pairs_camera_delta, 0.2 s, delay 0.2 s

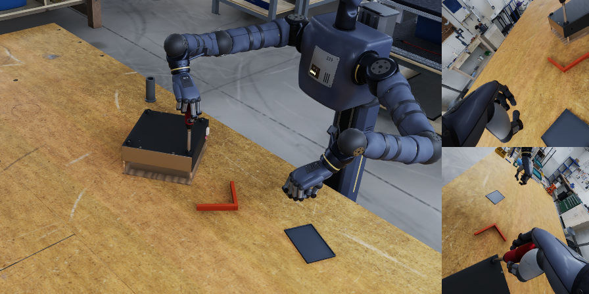R -99 -99 1767, -11 79 61, 45 58 -68, 22, tips 16 30 123, 24 66 125, 6 66 125, -10 43 56, -22 42 51. L 216 144 1528, -6 83 55, 99 -1 13, 3, tips 18 -34 106, 18 -60 108, 6 -43 74, -10 -40 66, -21 -39 60. Base. Camera 1152, 6 -83 -55

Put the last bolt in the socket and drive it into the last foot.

R: position x=+0 y=+2 z=+0 rotation rx=+0.1 ry=-0.1 rz=+0.2 grip=-15 thumb thumb_x=+1 thumb_y=+20 thumb_z=-7 index index_x=-2 index_y=-9 index_z=-2 middle middle_x=+0 middle_y=-9 middle_z=-3 ring ring_x=+0 ring_y=+0 ring_z=+0 little little_x=+1 little_y=-1 little_z=+1 | L: position x=-1 y=+0 z=+0 index index_x=+0 index_y=+0 index_z=+0 middle middle_x=+0 middle_y=+0 middle_z=-1 ring ring_x=+0 ring_y=+0 ring_z=+0 little little_x=+0 little_y=+0 little_z=-1 | base forward=+0 left=+0 turn_left=+0.0
